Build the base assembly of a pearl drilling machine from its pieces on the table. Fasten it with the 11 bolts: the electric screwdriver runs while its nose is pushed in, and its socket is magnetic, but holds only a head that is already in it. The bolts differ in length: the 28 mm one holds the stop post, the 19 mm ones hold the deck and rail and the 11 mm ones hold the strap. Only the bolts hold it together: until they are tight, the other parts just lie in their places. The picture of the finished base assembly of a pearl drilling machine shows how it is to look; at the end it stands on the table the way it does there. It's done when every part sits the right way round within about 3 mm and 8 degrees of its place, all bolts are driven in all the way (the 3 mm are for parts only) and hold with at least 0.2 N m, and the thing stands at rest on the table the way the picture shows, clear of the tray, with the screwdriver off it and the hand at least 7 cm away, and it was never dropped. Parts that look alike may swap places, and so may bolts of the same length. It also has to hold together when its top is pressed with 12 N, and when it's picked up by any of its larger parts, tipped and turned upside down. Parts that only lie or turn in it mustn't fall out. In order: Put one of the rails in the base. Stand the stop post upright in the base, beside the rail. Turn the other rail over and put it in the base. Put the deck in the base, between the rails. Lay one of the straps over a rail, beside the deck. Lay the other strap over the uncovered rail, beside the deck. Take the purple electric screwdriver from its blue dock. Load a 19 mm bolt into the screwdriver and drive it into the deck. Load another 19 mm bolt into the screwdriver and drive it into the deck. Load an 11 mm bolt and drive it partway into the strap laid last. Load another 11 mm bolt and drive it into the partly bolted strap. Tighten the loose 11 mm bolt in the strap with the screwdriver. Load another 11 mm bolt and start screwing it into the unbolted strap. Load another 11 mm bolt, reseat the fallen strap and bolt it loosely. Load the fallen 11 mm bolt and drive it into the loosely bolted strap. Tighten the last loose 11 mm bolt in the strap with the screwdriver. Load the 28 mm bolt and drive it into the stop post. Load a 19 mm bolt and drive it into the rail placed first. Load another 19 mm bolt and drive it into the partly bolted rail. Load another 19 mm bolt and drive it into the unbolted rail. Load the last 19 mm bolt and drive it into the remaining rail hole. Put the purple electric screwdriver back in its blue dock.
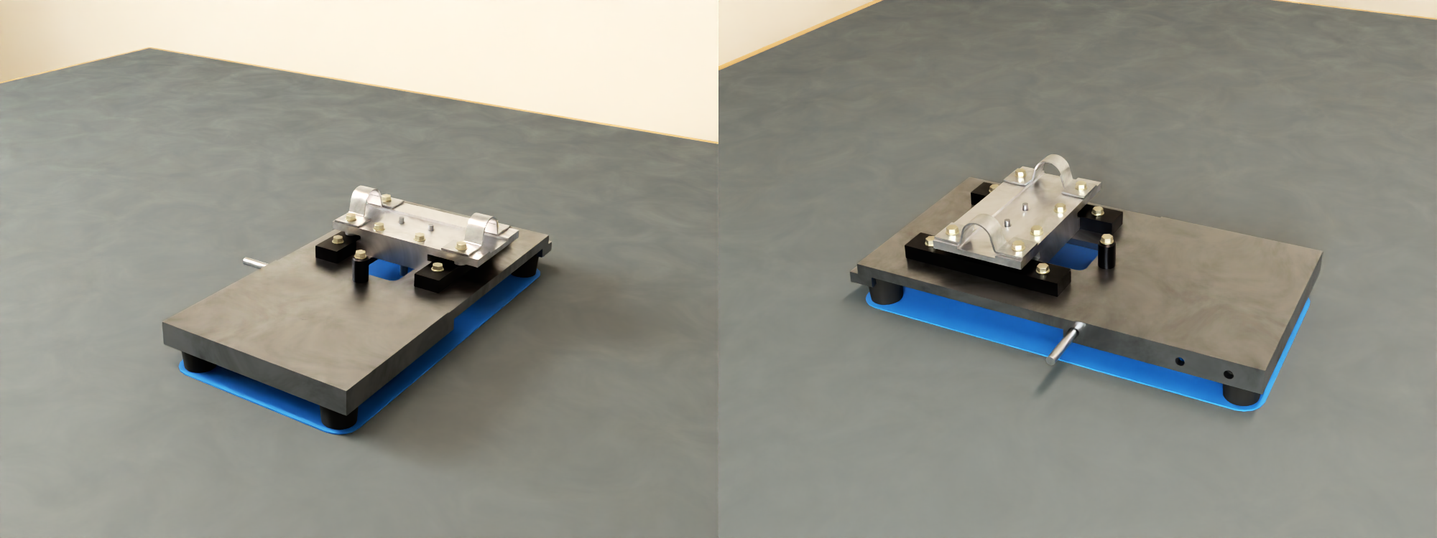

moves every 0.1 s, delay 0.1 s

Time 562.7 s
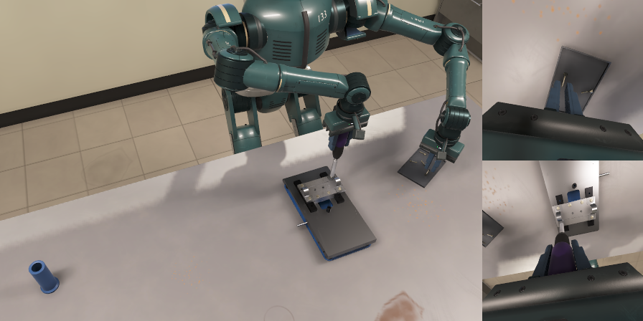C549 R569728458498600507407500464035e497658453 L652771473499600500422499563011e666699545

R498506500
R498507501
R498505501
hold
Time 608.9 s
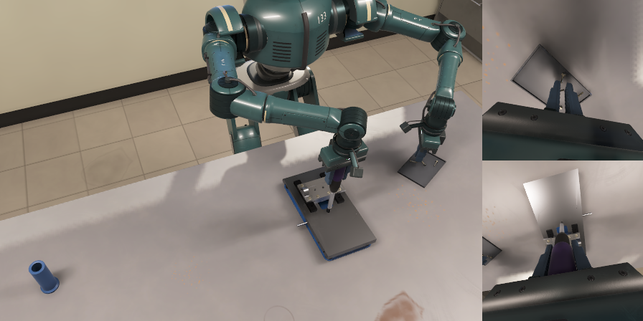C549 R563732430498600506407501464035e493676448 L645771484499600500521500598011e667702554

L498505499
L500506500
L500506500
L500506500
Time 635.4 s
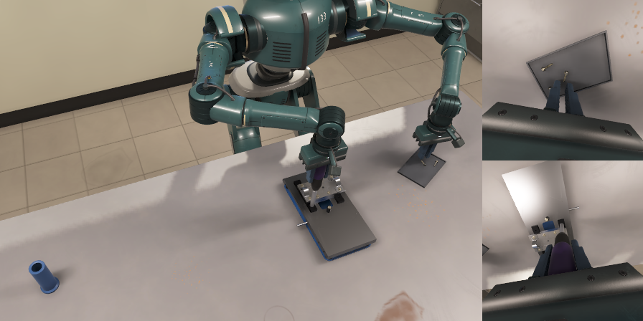C549 R551733433498600506407500464035e480679448 L650771485499600500403499477011e669697556

hold
hold
hold
hold
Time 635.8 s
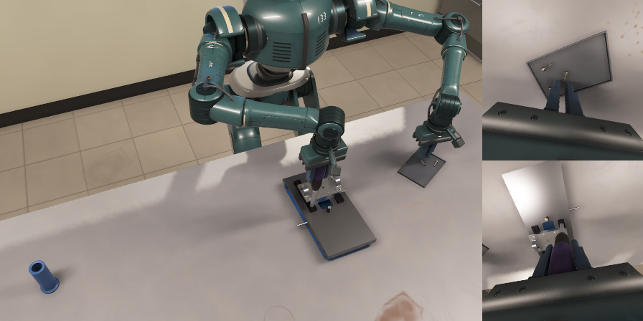C549 R551734433498600506407500464035e480680448 L650771485499600500403499477011e669697556

hold
hold
hold
R499507500 L500502498
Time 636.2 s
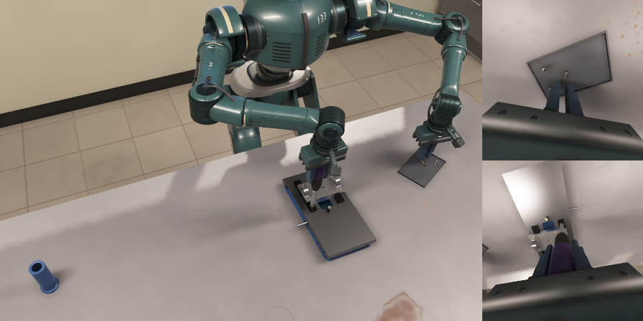C549 R551734433498600506407500464035e480680448 L650771485499600500403499477011e669697556

L500503496
L500504494
L500504495
L500505497
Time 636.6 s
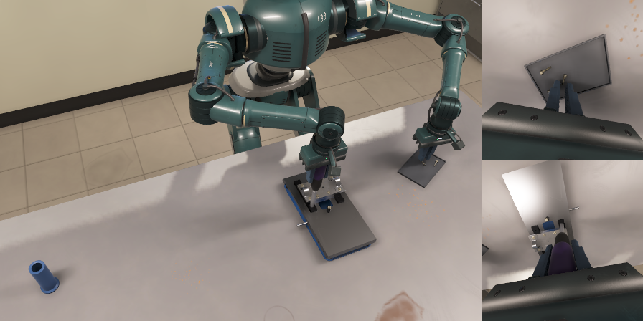C549 R551734433498600506407500464035e480680448 L650772484499600500403499477011e668697554

L500505499
L501506500
L501506500
L500506500
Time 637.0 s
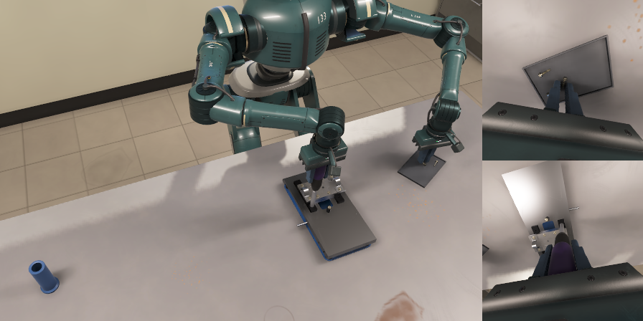C549 R551734433498600506407500464035e480680448 L650774484499600500403500477011e668698553

L499505500
L500504499
L500500500
hold
hold
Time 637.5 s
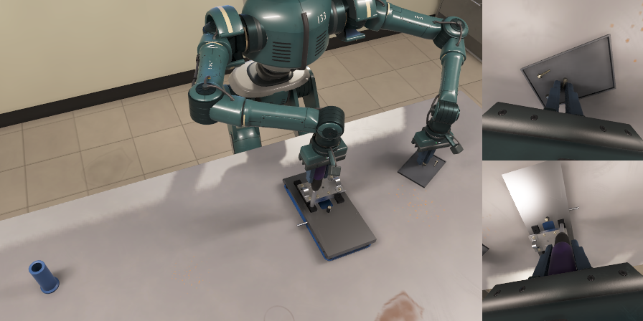C549 R551734433498600506407500464035e480680448 L650776484500600500403500477011e668699553

L500500499
hold
hold
L500501499500500500489
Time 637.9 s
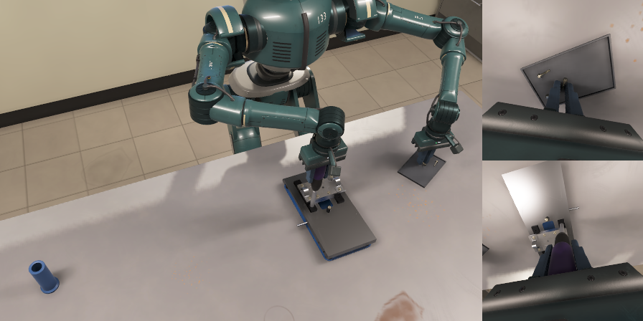C549 R551734433498600506407500464035e480680448 L650776484499600500403499477011e668699553

L500500499
hold
hold
hold
